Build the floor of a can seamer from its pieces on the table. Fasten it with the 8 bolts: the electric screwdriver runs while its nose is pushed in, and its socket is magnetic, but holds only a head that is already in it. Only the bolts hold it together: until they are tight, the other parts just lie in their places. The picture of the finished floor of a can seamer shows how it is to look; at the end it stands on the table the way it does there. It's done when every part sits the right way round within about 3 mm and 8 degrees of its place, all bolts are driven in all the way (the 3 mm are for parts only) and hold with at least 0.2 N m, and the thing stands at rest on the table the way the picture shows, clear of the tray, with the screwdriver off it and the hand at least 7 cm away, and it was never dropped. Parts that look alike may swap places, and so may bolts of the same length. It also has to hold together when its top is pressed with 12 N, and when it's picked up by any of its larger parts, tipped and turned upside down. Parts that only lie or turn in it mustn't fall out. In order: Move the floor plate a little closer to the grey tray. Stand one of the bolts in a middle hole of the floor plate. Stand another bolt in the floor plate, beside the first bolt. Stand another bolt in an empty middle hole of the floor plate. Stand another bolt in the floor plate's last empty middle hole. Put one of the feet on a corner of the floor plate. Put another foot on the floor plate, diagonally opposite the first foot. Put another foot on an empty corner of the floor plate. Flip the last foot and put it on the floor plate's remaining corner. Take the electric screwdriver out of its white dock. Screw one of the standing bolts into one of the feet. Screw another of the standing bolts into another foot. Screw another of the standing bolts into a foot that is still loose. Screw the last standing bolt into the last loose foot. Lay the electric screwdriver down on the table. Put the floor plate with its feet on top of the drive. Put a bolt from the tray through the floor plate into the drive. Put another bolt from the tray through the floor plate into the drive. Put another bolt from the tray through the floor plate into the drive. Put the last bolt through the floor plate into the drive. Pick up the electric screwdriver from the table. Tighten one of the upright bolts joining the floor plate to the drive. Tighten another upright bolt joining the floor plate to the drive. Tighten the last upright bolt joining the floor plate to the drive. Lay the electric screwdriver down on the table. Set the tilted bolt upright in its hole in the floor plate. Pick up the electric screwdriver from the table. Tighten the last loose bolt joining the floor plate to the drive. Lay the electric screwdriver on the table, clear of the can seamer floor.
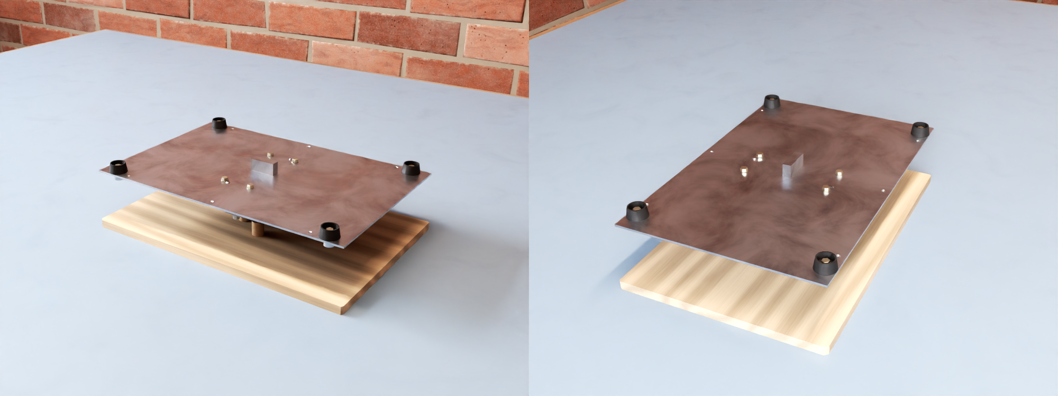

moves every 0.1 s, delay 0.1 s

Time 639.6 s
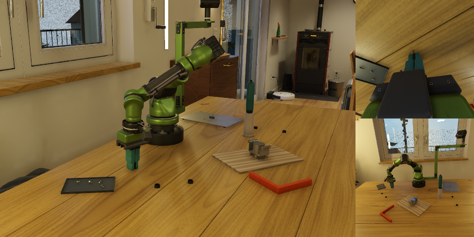C515 R465617542495600505571500571006e529523571

hold
hold
hold
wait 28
R500497500
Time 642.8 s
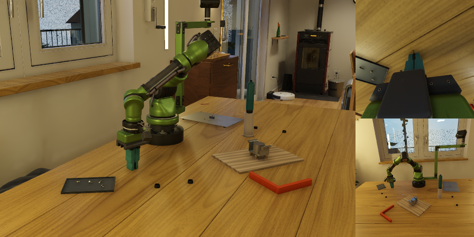C515 R465617542495600505571500571006e525519572

R501490501501499500500
R502481501503498500500
R505472501506497499500
R511469502509494499500
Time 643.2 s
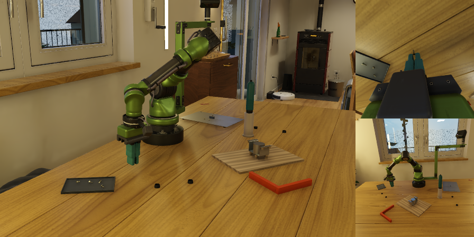C515 R466611542495600508569498572006e526517575

R521473501510490498500
R531479500510487496500
R536485501510486494500
R539489502509485494500
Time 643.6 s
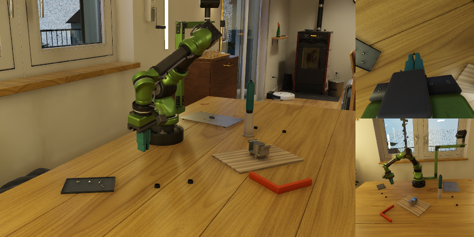C515 R477600543496598522556484581006e527512581

R541492502507485494500
R542494502507484493500
R543496504507484492500
R544497506506485492500
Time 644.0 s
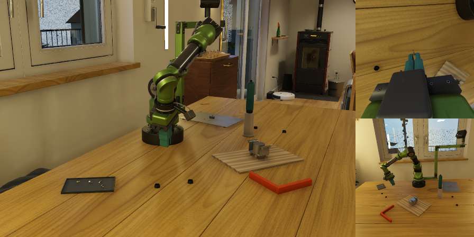C515 R495596544499595533533470589006e528508587

R544497508506485493500
R544496510506485493500
R544495513506485492500
R545495514506484492500
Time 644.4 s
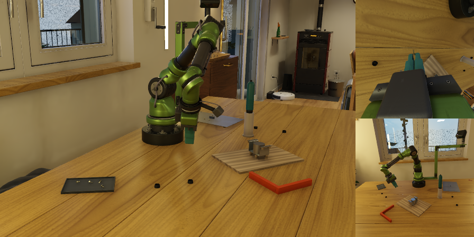C515 R514595548500591541508459591006e529507591

R545496516506484493500
R544496517505485493500
R545496519505485493500
R545496522506485493500e508502510
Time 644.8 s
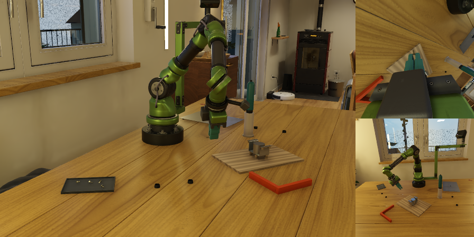C515 R534593556499587549481452586006e531506596

R544495524505484493500
R543495525505484493500
R542497527505485493500
R541499530505485494500
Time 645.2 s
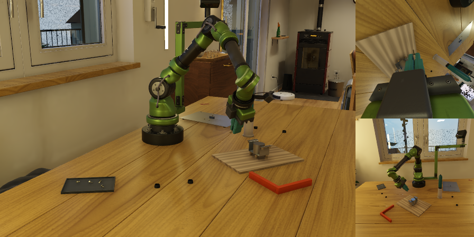C515 R554590567495584555456449574006e534506600

R539498532505485494500
R538496532504485494500
R537496533504486494500
R535497535505486495500
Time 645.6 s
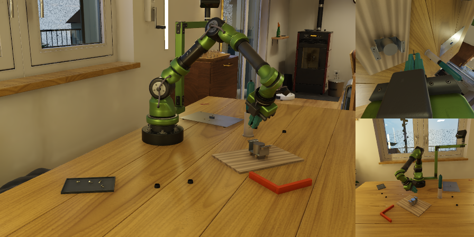C515 R571589581489580558436449558006e538508604

R532497536505486495500
R530497538504485495500
R528498539504485496500
R526499540505486496500e512510513
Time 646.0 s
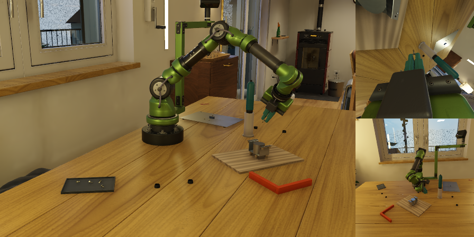C515 R585588598480577560422451538006e542511608

R524500543505486496500
R521501545505486496500
R519501546505487496500
R517501546506487497500
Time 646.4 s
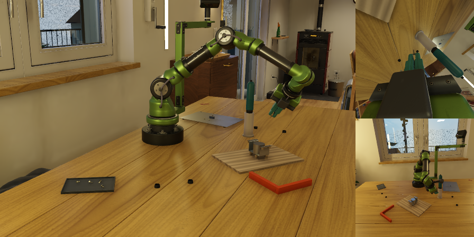C515 R595588617471574561413454516006e547516614

R513502547506487497500
R508502548506487497500
R505502549507487498500
R502504550507488498500
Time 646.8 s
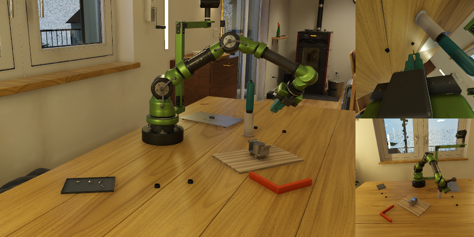C515 R600589638462570560410457493006e551520621

R497504550507488498500
R493504549508488498500
R491503548508489499500
R488503548508489499500
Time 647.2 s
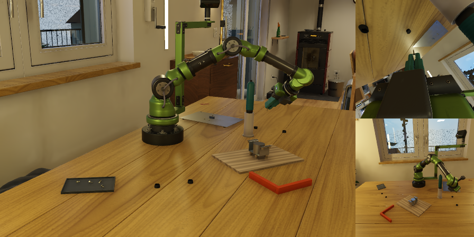C515 R598591660452564560412461472006e553525628

R483503547509489499500
R479503546510490499500e497501520
R475503544510491499500
R472502542510491499500
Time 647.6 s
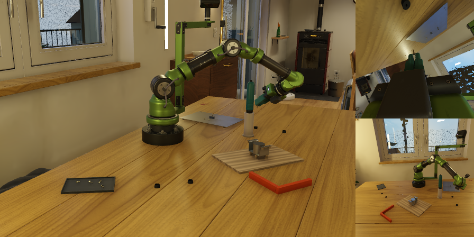C515 R590592681443556560418467453006e553526636

R470501541511491499500
R467502538511491500500
R464504534511492499500
R462506530511494498500
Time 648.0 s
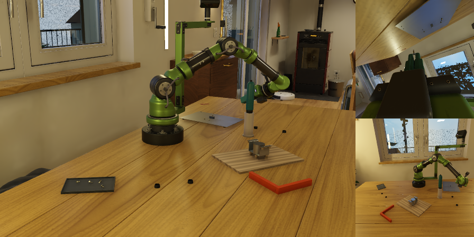C515 R576593698435547560425477437006e550525643

R461509525511496498500
R462512518511498498500
R465517508510500498500e494494504
R472519500507503497500
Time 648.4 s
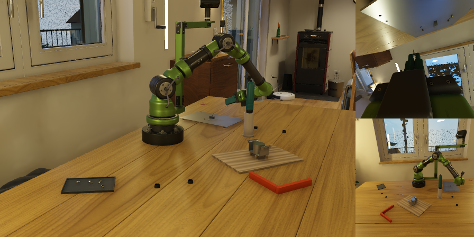C515 R558598708434539564428491431006e547522646

R479519496505504498500
R485517495504504498500
R491514496503503499500
R495510498502501499500
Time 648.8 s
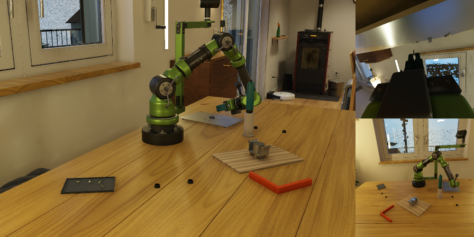C515 R550606707439535571424499435006e546520646

R498505499
hold
hold
hold
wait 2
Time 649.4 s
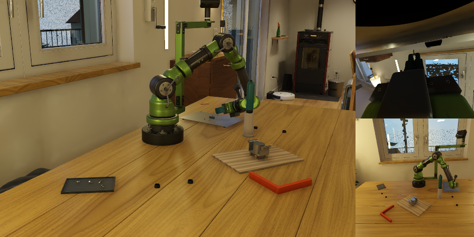C515 R549608706439535571424500435006e547522646

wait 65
R500501500
R500502500500501501500
R500504500
R499505500
R500504500
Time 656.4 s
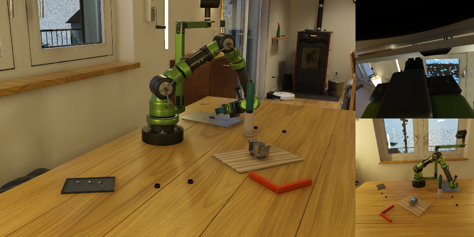C515 R549609706440534572423500436006e548522646

R500503500
R500503500
R500503500
R500502500
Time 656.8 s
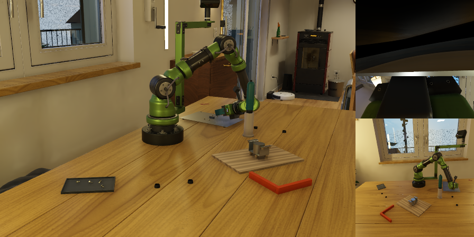C515 R549610706440534572423500436006e549524646

R500502500
R500503500
R500503500
R500503500
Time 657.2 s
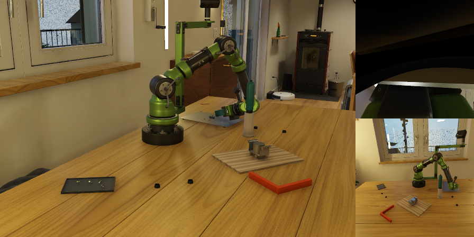C515 R549611706440534572423500436006e549524646

hold
R500501500
hold
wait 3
Re508502482
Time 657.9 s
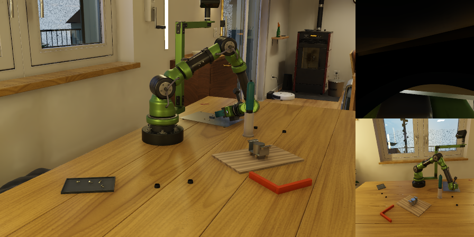C515 R549612706440534572423500436006e549525646

hold
hold
hold
hold
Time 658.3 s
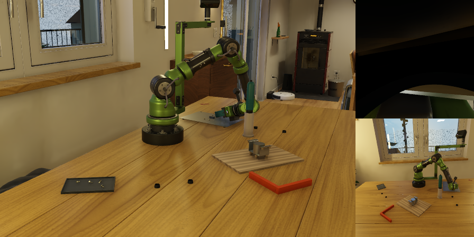C515 R549612706440534572423500436006e551526642

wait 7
R500500500500500500515
R500500500500500500511
hold
hold
hold
hold
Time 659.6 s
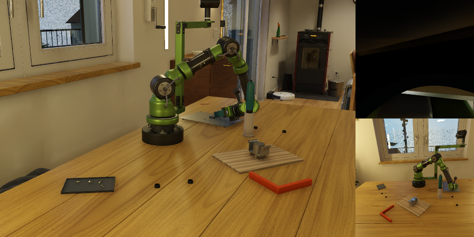C515 R549612706440534572423500436017e551526642

hold
hold
hold
hold
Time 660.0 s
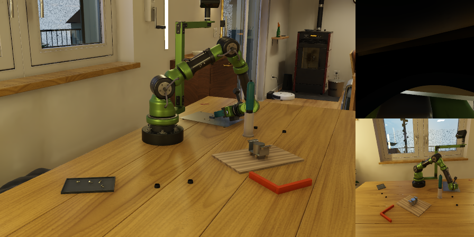C515 R549612706440534572423500436017e551526642

hold
hold
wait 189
R500500500500500500509
R501494501
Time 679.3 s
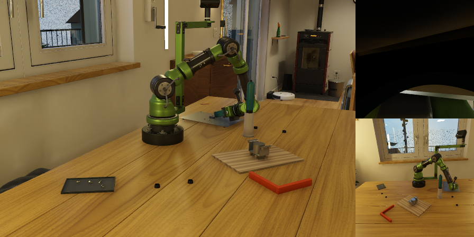C515 R549612706440534572423500436017e551526642

R502485501499499500500
R507479504497497500500
R513477509494495499500
R517479513491492497500
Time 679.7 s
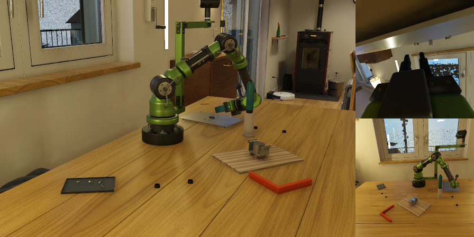C515 R551605708438537569425498434026e549522642

R519482515489490495500
R519484513488489493500
R520485510488490491500
R522485503490491488500
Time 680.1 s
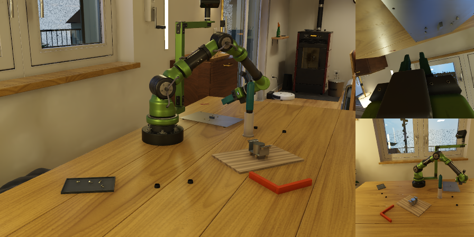C515 R560597713432553551436492424026e546521649

R525486493492492486500
R528487481494494485500
R530489470495495484500
R531493462496497483500
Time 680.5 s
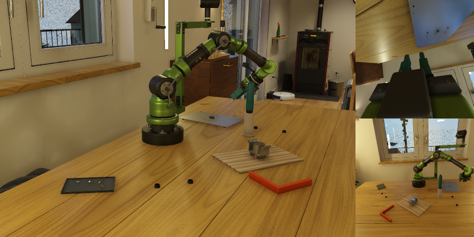C515 R571591708441572537443495418026e543520652

R531497458497498484500
R531501456497499485500
R531504456496499486500
R532505456495498486500
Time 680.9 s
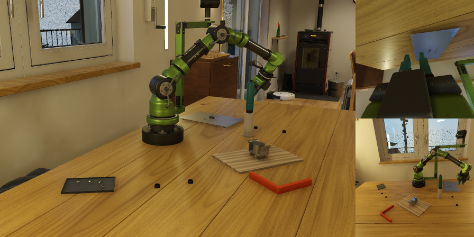C515 R585590690460586531445505416026e541513645

R532506457494497486500
R533508458492496486500
R534511459491496486500
R533514461491495486500
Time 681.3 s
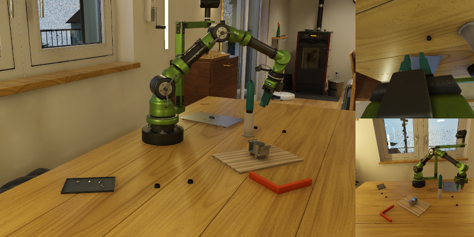C515 R600593671478595520451507413026e541512640

R531516465490494487500
R528518470491493488500
R525519475492493490500
R520519479494495494500
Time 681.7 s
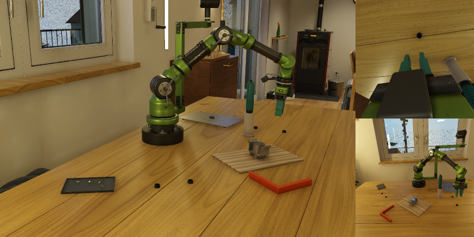C515 R613601656495600506461504408026e544514639

R514519484496496497500
R509517489497498498500
R505513494499499499500
R502508497
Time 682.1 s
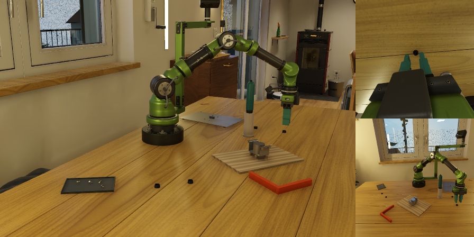C515 R619609650500600500465500406026e548520639

hold
hold
hold
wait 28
R500504500
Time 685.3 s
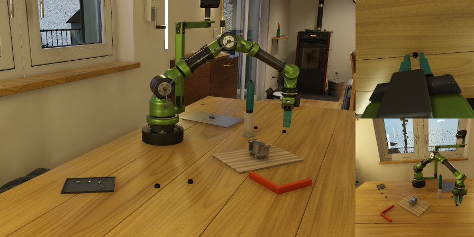C515 R619610649500600500466500406026e549521639

R500508500
R500510500
R500510500
R500509500499500500500
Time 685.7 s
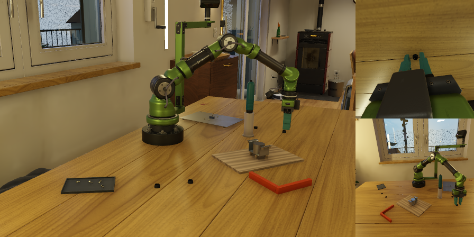C515 R619613649500600500466500406026e550522639

R500507500
R500505500
R500504500
R500503500
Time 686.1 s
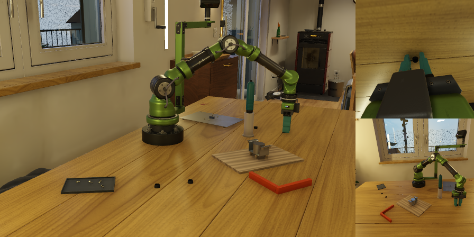C515 R619616649500600499466499406026e551523639

hold
R500501500
R500501500500500500474
hold
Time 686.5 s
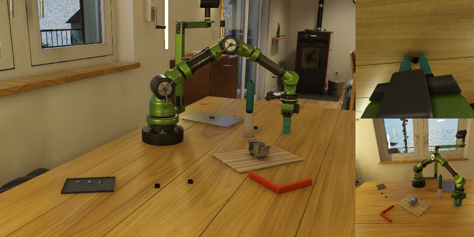C515 R619617649500600499466499406026e551524639

hold
hold
hold
hold
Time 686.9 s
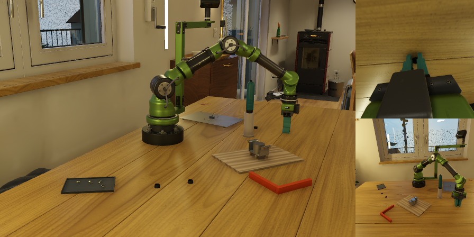C515 R619617649500600499466499406016e551524639

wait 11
R500498500
R500495500
R500490500
R500487500
R500486500
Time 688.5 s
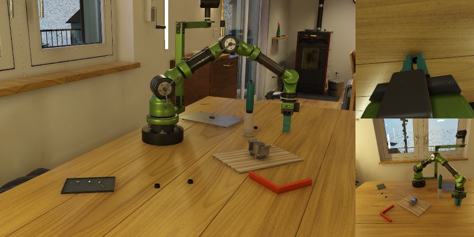C515 R619615649500600500466499406016e550523639

R500487500
R500489500
R500492500
R500496500
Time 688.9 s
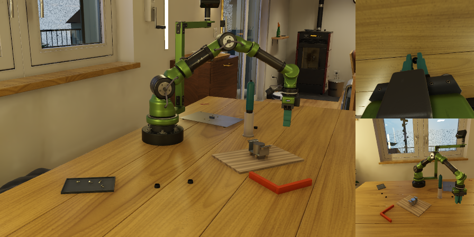C515 R619609649500600499466499406016e549520639

hold
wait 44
R500499500
R498494502500500499500
R496486504500501498500
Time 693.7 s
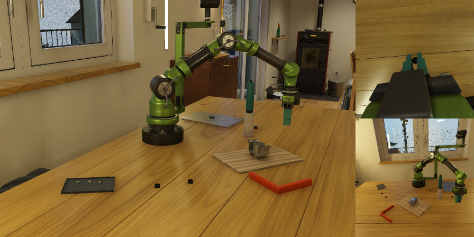C515 R619608649500600499466499406016e548520639

R491481509499503497500
R486480516498505496500
R478486524498506496500
R471495531497506498500
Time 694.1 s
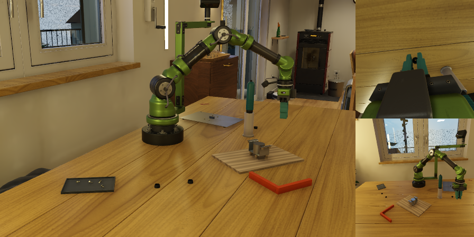C515 R615601653505600498462500408016e542513641

R468501534496506500500
R467504535496506501500e486492511
R467505535496506502500e492495504
R467505535496505502500e495498504
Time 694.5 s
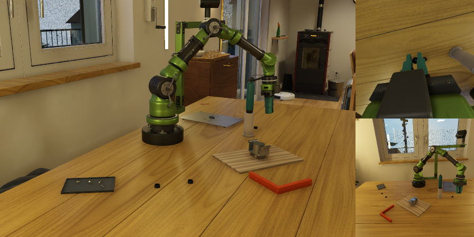C515 R601600668506600492453496412016e533507648

R466505536495505502500e497500506
R465506536494504502500e499503508
R465506535494503502500e501506510
R466505535494503501500e503508511
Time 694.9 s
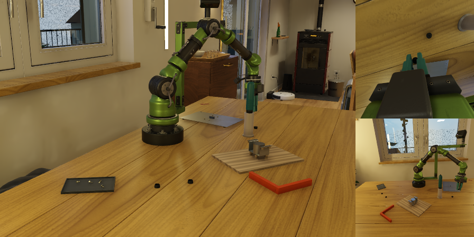C515 R586603683502599484447488416016e532507651

R467504535494503500500e504510513
R467503534493502500500e504513515
R466503533493500500500e504515517
R465503533493499499500e503517519
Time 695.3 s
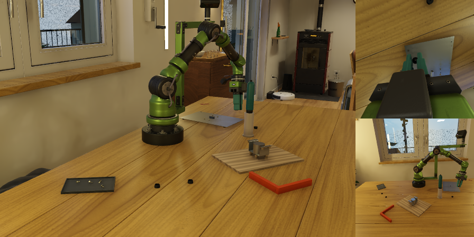C515 R571604699501597474444479420016e533512656

R465503532493499498500e502518520
R465503532495498498500e505522519
R464503533498498497500e508523515
R464503533502499497500e509524512
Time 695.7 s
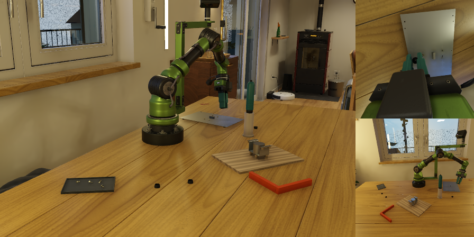C515 R555606713504593464445472421016e535520665

R465502531507501497500e510519505
R468500528513504497500e511512497
R473499523515507499500e513508491
R478498517515508501500
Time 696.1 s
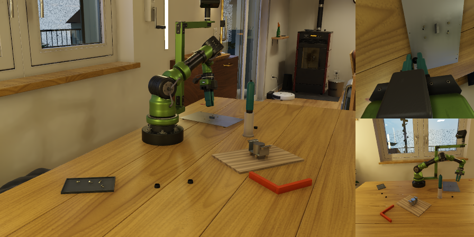C515 R540606727508596474443483420016e539528668

R484499511514509502500
R489501506512509502500
R494506500509508503500
R498511496506507504500
